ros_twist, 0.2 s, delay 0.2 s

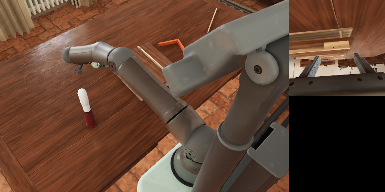R 716 -127 95, -8 -81 -58, 100 -10 0, 84. Base. Camera -117 379 963, 47 -43 -77, -67 -74 0

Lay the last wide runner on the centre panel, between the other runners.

twist: {linear: {x: 0.003, y: 0.001, z: 0.003}, angular: {x: 0.00, y: 0.00, z: 0.00}}
gripper: {position: 0.084}
cmd_vel: {linear: {x: 0.000, y: 0.000}, angular: {z: 0.00}}
